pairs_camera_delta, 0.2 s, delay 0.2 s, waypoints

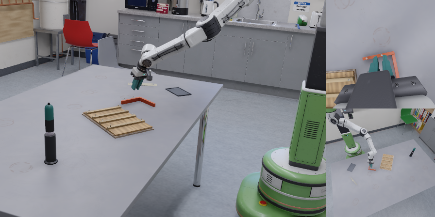R -148 -117 2044, -35 73 59, 76 -15 63, 14. Base. Camera 682, 7 -94 -34

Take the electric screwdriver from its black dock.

position x=+0 y=+0 z=+0 rotation rx=-0.8 ry=+0.3 rz=-0.2 | base forward=+0 left=+0 turn_left=+0.0
